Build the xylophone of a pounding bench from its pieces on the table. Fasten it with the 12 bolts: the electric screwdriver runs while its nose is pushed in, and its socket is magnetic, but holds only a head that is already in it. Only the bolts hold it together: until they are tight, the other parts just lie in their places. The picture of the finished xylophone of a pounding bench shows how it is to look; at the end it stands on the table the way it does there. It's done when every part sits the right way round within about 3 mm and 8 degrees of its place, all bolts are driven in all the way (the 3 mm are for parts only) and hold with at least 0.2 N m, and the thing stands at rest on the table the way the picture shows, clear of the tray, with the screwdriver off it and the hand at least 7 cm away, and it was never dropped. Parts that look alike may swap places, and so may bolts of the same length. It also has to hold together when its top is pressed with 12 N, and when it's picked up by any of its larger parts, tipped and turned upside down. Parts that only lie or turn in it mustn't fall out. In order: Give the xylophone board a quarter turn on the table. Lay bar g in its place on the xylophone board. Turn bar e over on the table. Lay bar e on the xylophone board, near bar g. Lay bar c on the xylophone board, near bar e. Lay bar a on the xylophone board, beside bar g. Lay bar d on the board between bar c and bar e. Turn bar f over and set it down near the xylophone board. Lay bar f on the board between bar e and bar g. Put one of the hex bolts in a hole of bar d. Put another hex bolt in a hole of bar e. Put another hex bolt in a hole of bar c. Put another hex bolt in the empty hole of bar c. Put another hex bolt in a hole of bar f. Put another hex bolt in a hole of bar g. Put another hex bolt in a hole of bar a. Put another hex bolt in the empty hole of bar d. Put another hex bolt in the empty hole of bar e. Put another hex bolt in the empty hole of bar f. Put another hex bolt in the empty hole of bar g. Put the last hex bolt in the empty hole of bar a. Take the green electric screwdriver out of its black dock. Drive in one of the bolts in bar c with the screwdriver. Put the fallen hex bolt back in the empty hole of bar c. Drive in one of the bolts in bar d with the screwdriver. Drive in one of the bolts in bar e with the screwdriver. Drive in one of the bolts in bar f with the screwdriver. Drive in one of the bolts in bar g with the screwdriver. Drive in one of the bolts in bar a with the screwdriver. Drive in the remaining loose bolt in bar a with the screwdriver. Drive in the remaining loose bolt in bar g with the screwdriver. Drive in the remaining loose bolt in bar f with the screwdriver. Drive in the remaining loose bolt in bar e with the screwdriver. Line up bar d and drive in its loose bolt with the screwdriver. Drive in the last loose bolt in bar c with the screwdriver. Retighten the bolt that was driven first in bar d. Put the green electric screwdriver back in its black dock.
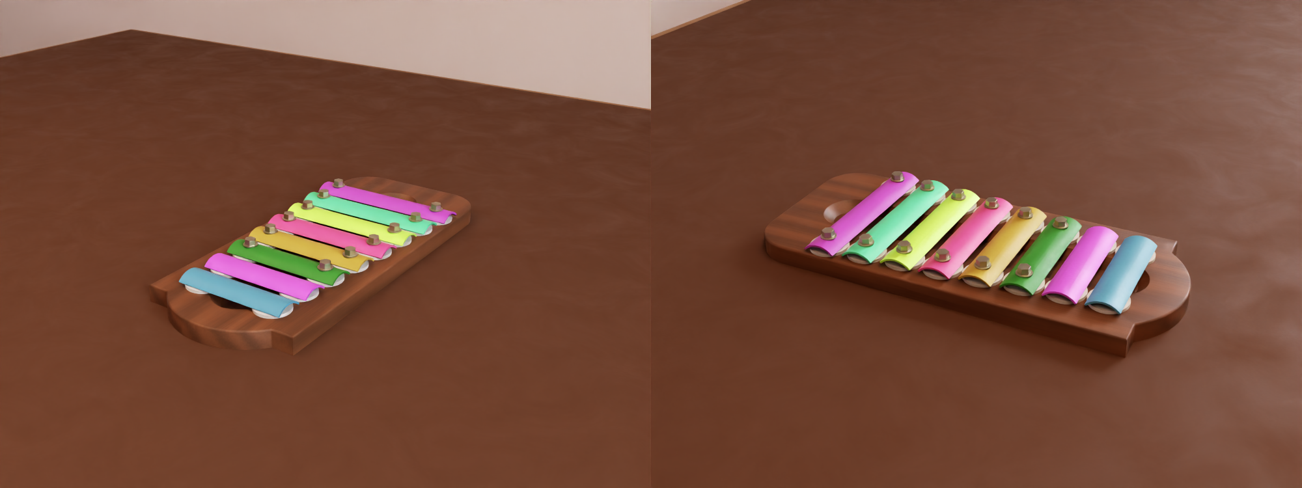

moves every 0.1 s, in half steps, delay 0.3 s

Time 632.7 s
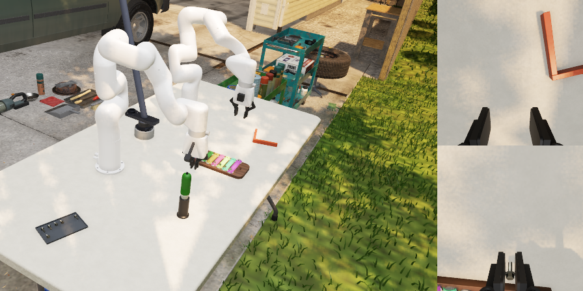C529 R504734618502600504405501530010e418610619 L555717722500600500591500459045e479612783

R544502574502510499500
R532508556502506499500
R517516532502504499500
R508520512
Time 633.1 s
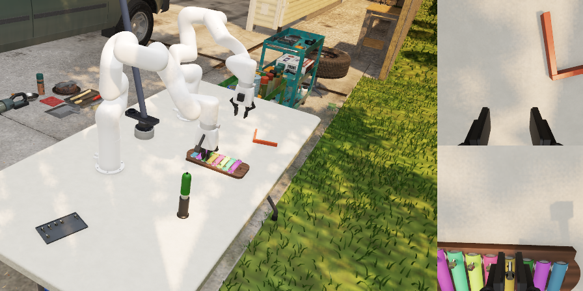C529 R515734637504600506408501539010e427612620 L555717722500600500591500459045e479612783

R502522503
R502514499
R499508498
hold
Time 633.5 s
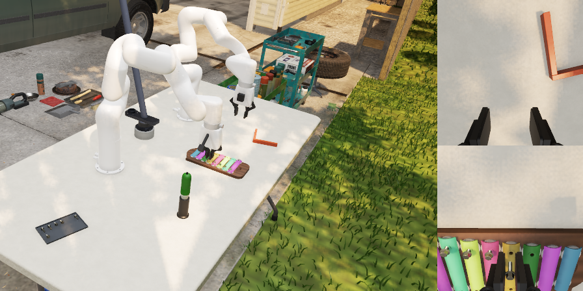C529 R518737643504600507409501542010e434614621 L555717722500600500591500459045e479612783

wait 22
R497502499
R495506496
R495508496
hold
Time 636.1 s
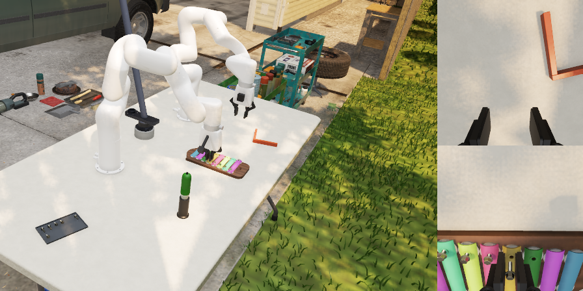C529 R518739643504600507409501542010e435614621 L555717722500600500591500459045e479612783

R500504500
R501504502499500498500
hold
hold
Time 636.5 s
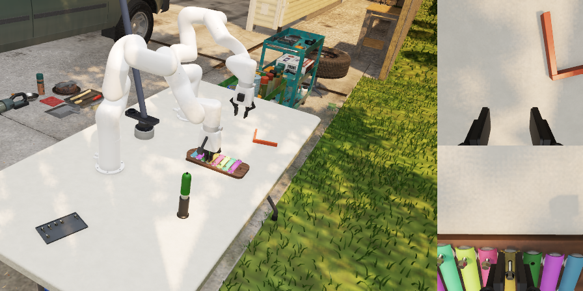C529 R517740642504600507409501542010e436614620 L555717722500600500591500459045e479612783

R500500500
hold
R501500502
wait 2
R500502500
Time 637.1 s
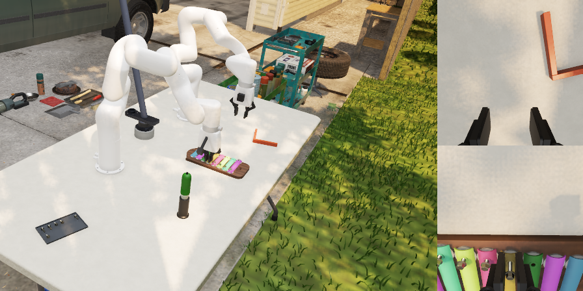C529 R517740643505600506409502542010e436615621 L555717722500600500591500459045e479612783

R499502498504500499500
R499504498506500498500
R501504497507502496500
R500504500508500494500
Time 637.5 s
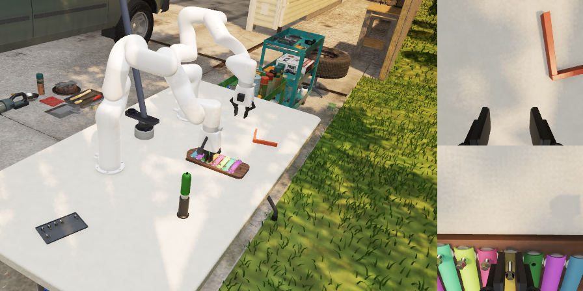C529 R518741643505600507409502542010e436615621 L555717722500600500591500459045e479612783

R499504496509500496500
R499504496511500495500
R499504498
R499504498503500498500
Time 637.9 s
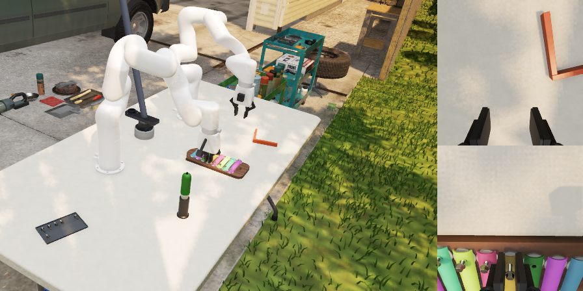C529 R518742642507599512409502542010e436614620 L555717722500600500591500459045e479612783

hold
hold
hold
hold
